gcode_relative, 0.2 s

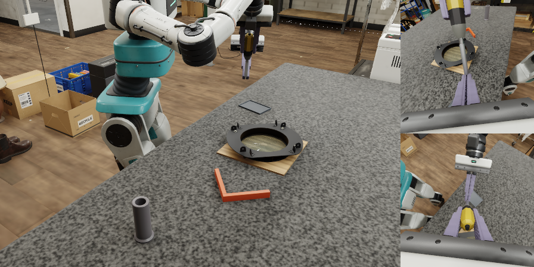R 418 -71 1052, 0 49 -87, 100 -1 0, 29. L 418 14 924, 0 -74 -67, -100 0 1, 2. Base. Camera 377 -1290 1400, -9 87 -49, 99 10 0

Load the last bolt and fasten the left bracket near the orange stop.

T1 G91 G1 X0.0 Y0.0 Z0.0 A0.0 B0.0 C0.0 S18.6
T2 G91 G1 X0.1 Y-0.5 Z-0.1 A-0.2 B0.0 C0.0 S15.8
